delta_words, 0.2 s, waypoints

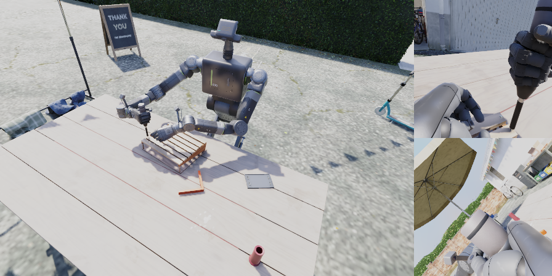R -265 697 1031, 98 -10 17, 15 -14 -98, 0, tips 36 63 103, 20 35 72, 6 33 71, -9 29 68, -21 28 66. L -256 821 981, -57 69 44, 71 16 69, 5, tips 18 -33 106, 18 -61 108, 6 -44 74, -10 -40 66, -21 -39 60. Base. Camera 948, 3 65 76, 100 -5 0

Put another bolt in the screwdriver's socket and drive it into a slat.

R down 2 tipaway 0t498503498i501510484m500510486r498514484l499511480 L right 0 open 1t500500500i500500500m500500500r500500500l500500500 B500500500
